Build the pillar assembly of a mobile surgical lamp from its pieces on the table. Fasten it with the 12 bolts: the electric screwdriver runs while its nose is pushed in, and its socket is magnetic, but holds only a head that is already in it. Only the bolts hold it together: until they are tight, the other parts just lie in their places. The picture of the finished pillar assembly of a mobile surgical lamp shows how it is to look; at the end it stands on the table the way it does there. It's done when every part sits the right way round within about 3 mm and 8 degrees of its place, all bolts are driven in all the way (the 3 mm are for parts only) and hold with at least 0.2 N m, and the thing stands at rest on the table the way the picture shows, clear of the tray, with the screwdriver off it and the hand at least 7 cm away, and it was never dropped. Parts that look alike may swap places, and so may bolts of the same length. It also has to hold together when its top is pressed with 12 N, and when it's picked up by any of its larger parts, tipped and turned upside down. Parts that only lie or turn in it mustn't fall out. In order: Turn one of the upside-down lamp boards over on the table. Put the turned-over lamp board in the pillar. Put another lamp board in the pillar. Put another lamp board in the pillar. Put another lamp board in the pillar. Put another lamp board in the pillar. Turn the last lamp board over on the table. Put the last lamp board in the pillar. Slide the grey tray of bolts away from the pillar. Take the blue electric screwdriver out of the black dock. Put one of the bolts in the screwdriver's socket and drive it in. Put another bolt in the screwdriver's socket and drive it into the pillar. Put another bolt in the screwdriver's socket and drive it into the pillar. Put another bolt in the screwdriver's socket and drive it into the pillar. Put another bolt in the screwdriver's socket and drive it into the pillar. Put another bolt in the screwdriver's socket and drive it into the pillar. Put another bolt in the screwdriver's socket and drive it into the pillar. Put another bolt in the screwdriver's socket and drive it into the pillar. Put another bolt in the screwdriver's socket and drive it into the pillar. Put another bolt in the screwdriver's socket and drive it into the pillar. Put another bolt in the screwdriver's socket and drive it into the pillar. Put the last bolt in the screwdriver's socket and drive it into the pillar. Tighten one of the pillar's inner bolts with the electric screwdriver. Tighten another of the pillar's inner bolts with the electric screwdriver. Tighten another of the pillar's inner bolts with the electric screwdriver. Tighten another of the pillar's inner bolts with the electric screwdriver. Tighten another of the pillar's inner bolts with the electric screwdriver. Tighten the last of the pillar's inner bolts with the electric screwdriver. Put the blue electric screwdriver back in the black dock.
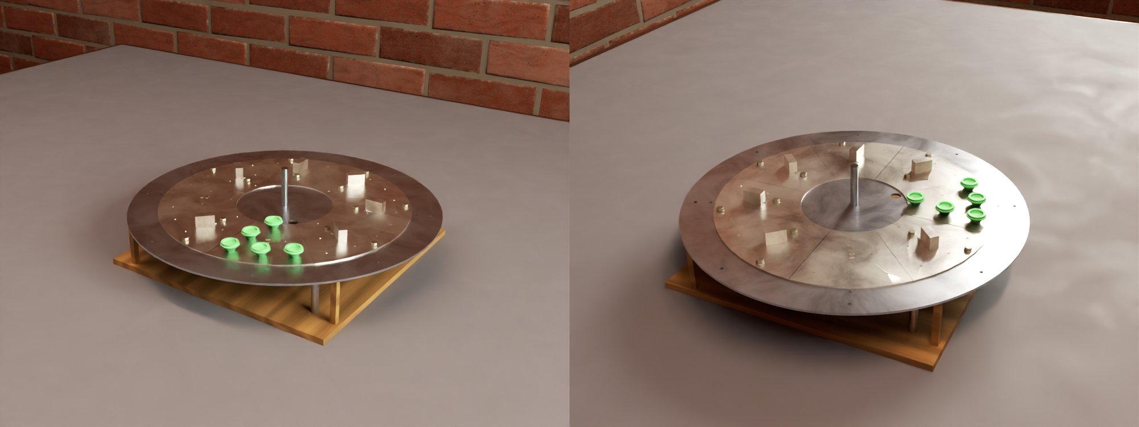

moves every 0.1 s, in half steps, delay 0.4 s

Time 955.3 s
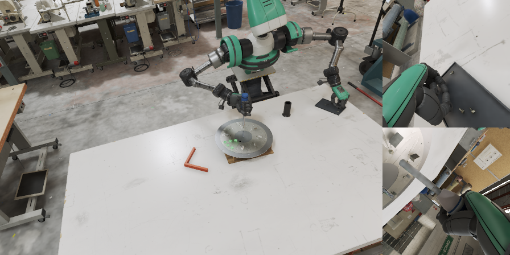C541 R545716514518507402597517519000t535564603i520537569m505536569r491532565l479530562e466718623 L686766570500600500453500588000t518461606i519448608m506457570r490460562l479460556e711700668

R527480498507498496500 L493480498500510497500m500499498l500499498
R543484498512494495500 L488478495501518494500m500499498r500499498
R553496498516492494500e507468458 L483488496499524493500m500499499r499499499l500499499
R557504497518492493500 L481496495499528493500m500499499r499499499
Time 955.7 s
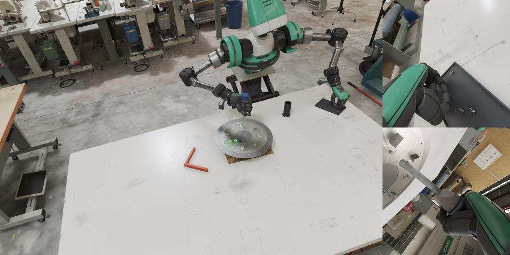C541 R545716514518507402597517519000t535564603i520537569m505536569r491532565l479530562e466718623 L686766570500600500453500588000t518461606i519448608m506457566r490460559l479460553e711701668

R567512496522492489500i501507489 L476500494499536493500r499499499
R586522497527488485500 L467500491498546488500r500499499
R597526495530486486500r499509487 L463498489499552486500
R602528491531484484500 L463498489499554486500
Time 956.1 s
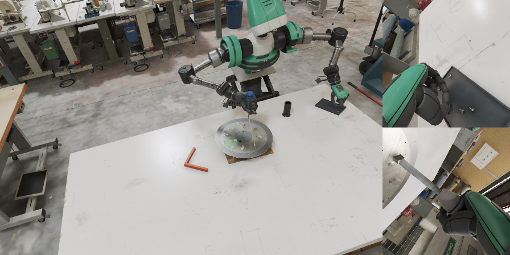C541 R553714513522514403596512523000t535564603i520537569m505536569r491532565l479530562e466709616 L684763569503600500464501593000t518461606i519448608m506456563r490458557l478458551e711700668

R603526490531484484500 L464498491497554487500
R605526491531484484500 L462500492498556488500
R603526493533484486500 L462498492495556488500
R599526491533484486500i500507488 L464498491495554488500
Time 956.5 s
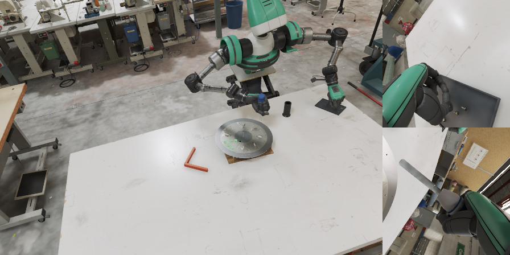C541 R570719512531529409595498531000t535564603i520537569m505536569r491532565l479530562e476722605 L678763567511599497495503600000t518461606i519448608m506455563r490457556l478458551e711700667

R598528489531486484500 L464498491494554489500
R598530489531486484500 L463498489491556489500
R597532495530486486500 L465498490490556490500
R597532498528486487500 L468500490490556490500
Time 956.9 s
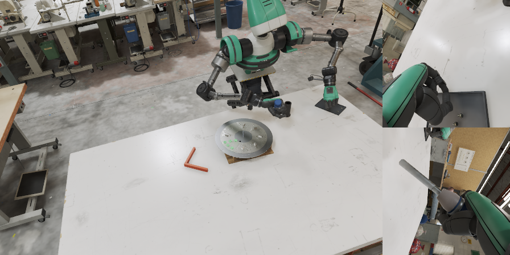C541 R593726509544544422590480539000t535564603i520537569m505536569r491532565l479530562e494731593 L670763565519598489536504593000t518461606i519448608m506455563r490457556l478458551e710700666

R593538506524490488500i501507488 L467500491489556493500
R591542516518492490500 L465500492489554493500
R586540522515494493500r498509487l500510486 L465500492486554493500i501506496
R579534523512494495500e557504500 L467500491485556494500t500495498e494506474
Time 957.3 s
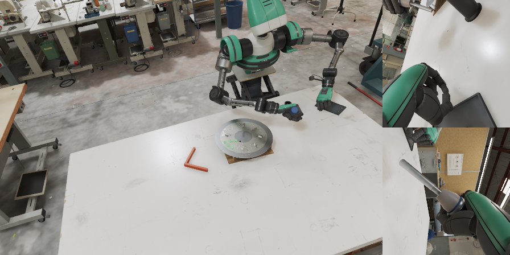C541 R614733507557554438582461541000t535564603i520537569m505536569r491532565l479530562e514735586 L662762562519595476570504571000t518461606i519448608m506455563r490457556l478458551e710701662

R570530522507496496500e546498499 L468500490486556496500
R562530521507498496500 L465498490488554495500
R549524524506498498500r499509487 L467500491488550495500
R533524530504498499500 L474502493489544496500
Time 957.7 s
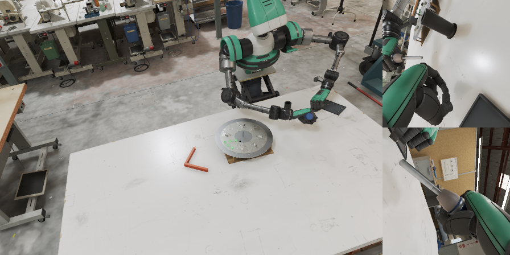C541 R633742510565558450576449540000t535564603i520537569m505536569r491532565l479530562e531737585 L654763559512591461593504537000t518461606i519448608m506455563r490457556l478458551e709702658

R516518528 L482508494492532496500
R507514528 L488514495494520499500
R501510520 L493512498497510500500
R500502510 L497506500
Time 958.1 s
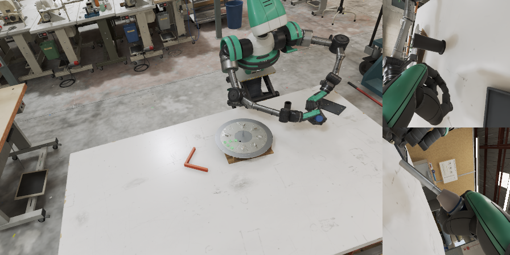C541 R647749515567559455574445539000t535564603i520537569m505536569r490532565l479530562e541737586 L647763557497587451600502498000t517461606i519448608m506455563r490457556l478458551e707705651

hold
Rl500509486
Ri502507488r500509487
hold
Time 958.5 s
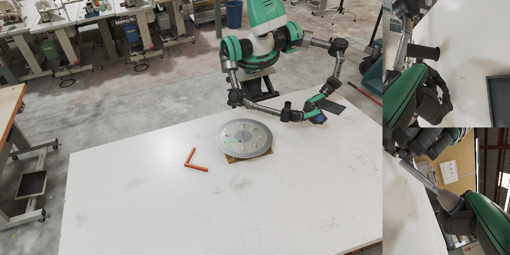C541 R649753520568559455574445539000t535564603i520537569m505536569r491532565l479530562e540740588 L643765556489585448598501481000t517461606i519448608m506455563r490457556l478458551e705708648

hold
Ri501507488 L500502500
L500506500
L500504503
L500502503
hold
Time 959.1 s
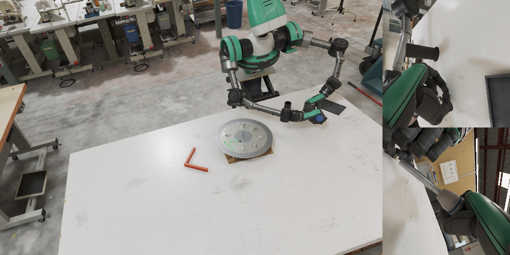C541 R649753520568559455574445539000t535564603i520537569m505536569r491532565l479530562e540741588 L643765556490585448598500481000t517461606i519448608m506455563r490457556l478458551e705708648

hold
Rr499508487
Lt500496498
Rl499509486
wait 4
Rl500509486
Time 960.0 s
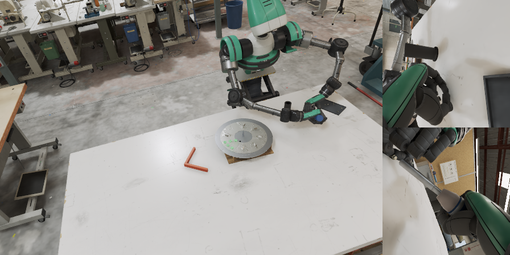C541 R649753520568559455574445539000t535564603i520537569m505536569r491532565l479530562e540741588 L643766556490585448598500481000t517461606i519448608m506455563r490457556l478458551e705708648

hold
Ri500507488
hold
hold
Ri501507488r499508486
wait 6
Rr499509487
hold
hold
hold
hold
hold
R500500503
R499504506
R499504506
R498502504
R498502504 Lt500496499
R499502506l500510486
R501502504
R501502504 Li502507495
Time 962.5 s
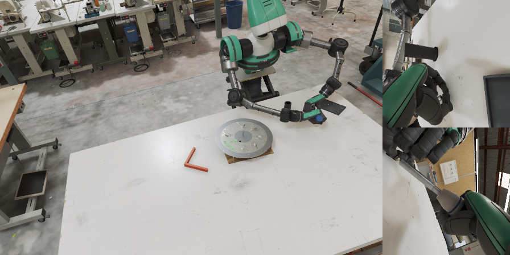C541 R649754521568558455573445539000t535564603i520537569m505536569r491532565l479530562e540741589 L643766556490585448598500481000t517461606i519448608m506455563r490457556l478458551e705708648

R502502506e496498498
R504504507i502507488
R505504506 Li497504497
R504506507 Lt500494497
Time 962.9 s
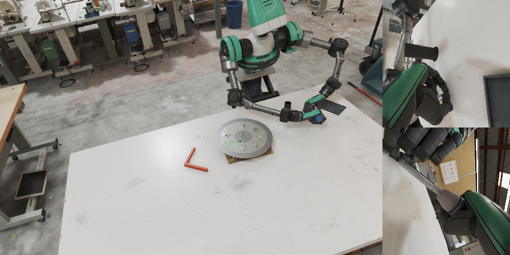C541 R649755522568559455574445539000t535564603i520537569m505536569r491532565l479530562e540742589 L644766556490585448598500481000t518461606i519448608m506455563r490457556l478458551e705708648

R504504507i501507488 L502506499t501493496i498503499
R504502507
R506502508
hold
